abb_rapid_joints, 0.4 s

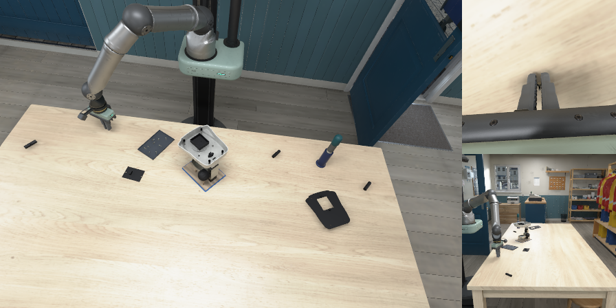R joints 27 63 -25 91 43 35 125, 435 -393 780, 2 0 -100, -36 -93 0, 6. Torso joints 587. Base. Camera 1219 159 1788, -57 4 -82, -7 99 9
MoveAbsJ [27.1,62.9,-25.5,91.5,43.2,35.1,125.1], vmax, fine, tool0;
g_MoveTo 6.0;
Set_torso [587.5];
Set_base [0.0,0.0,0.0];

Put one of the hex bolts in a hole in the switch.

MoveAbsJ [30.4,55.0,-19.3,95.7,42.8,39.9,114.2], vmax, fine, tool0;
g_MoveTo 0.0;
Set_base [0.0,-0.2,0.0];
